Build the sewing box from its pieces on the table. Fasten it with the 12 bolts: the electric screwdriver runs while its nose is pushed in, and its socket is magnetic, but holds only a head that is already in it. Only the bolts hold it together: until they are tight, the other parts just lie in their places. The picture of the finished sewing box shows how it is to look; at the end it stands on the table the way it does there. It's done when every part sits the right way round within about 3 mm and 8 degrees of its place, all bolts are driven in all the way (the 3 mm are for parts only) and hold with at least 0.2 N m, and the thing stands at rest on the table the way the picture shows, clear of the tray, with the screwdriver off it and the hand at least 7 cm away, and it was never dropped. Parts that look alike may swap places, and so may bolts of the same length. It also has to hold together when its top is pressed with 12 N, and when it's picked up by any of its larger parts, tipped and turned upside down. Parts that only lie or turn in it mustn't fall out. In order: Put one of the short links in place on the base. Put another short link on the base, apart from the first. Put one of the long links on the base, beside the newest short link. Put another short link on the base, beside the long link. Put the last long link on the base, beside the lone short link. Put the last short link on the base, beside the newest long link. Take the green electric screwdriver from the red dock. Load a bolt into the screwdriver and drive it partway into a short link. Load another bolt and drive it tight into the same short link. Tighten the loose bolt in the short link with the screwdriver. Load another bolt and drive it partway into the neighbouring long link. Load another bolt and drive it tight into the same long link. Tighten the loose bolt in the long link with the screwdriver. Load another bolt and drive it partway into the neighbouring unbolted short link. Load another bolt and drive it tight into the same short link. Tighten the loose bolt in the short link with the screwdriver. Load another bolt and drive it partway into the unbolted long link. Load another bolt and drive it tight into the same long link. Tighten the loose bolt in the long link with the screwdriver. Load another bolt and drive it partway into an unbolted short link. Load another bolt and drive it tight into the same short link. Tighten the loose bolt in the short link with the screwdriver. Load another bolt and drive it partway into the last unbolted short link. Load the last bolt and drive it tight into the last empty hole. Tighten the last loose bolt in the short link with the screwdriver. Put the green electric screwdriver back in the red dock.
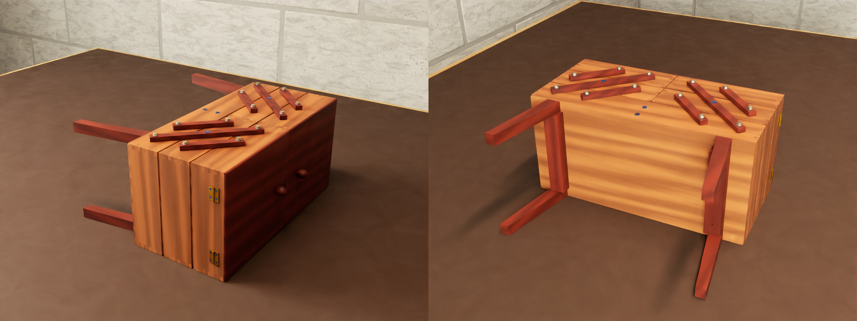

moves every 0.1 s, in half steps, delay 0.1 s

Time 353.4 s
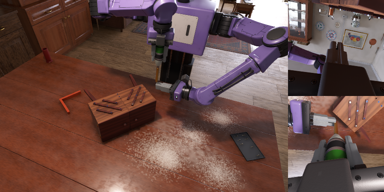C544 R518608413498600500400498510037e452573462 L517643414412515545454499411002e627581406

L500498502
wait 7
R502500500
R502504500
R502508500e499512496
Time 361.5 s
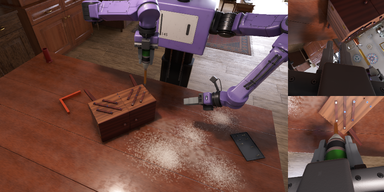C544 R502616419498600500400498510037e439581471 L556658399425557534434433467010e646570417

R457520515 L603550459430544492500
R459520515e475522528 L603550459431546490500
R463520516 L603550457433548488500
R465518512 L603550457435552487500
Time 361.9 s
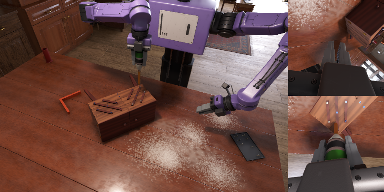C544 R495620421498600500400498510037e435584476 L572666393435571526428431510010e651570421

R470516511 L603550455440554485500
R474512510 L605550455442556484500
R476512508 L605552455444556482500
R481510507 L605552457445558480500
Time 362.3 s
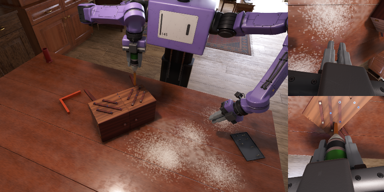C544 R491622422498600500400498510037e432586479 L587674388447582520431444546010e653570423

R485508505 L605552455447560479500
R489506506 L603552455449564477500
R491504505 L603552455454564476500
R493502503 L599552458458562474500
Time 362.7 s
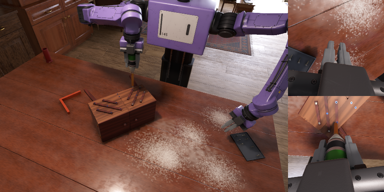C544 R489624423498600500400498510037e431587481 L604682381461592510448469579010e655572425

L592548461464558475500
L579542467469550478500
L568538473475542481500e504518499
L550532480482532485500
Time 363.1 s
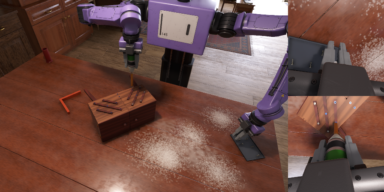C544 R488624423498600500400498510037e430588482 L620691374476597501475493597010e656575425

L535526486488522488500
L520516491
hold
L504502499
